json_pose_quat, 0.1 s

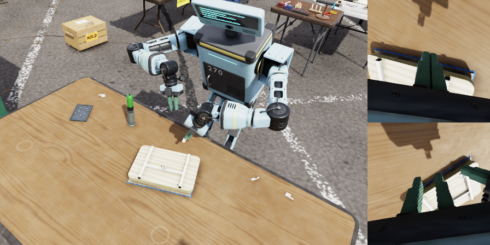R 422 -103 187, 15 32 -94, -16 94 30, 20. L 484 35 103, 6 -36 -93, -21 91 -37, 1. Base. Camera 1386 560 1094, -65 -40 -65, -57 82 7
{"right": {"position": [0.422, -0.103, 0.187], "rotation": [0.089, -0.068, 0.981, 0.157], "gripper": 0.020}, "left": {"position": [0.484, 0.035, 0.103], "rotation": [0.011, -0.108, 0.976, -0.188], "gripper": 0.001}, "base": [0.000, 0.000, 0.000]}

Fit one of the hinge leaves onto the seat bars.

{"right": {"position": [0.403, -0.151, 0.180], "rotation": [0.060, -0.087, 0.989, 0.108]}, "left": {"position": [0.498, 0.041, 0.092], "rotation": [0.003, -0.167, 0.984, -0.060], "gripper": 0.000}}
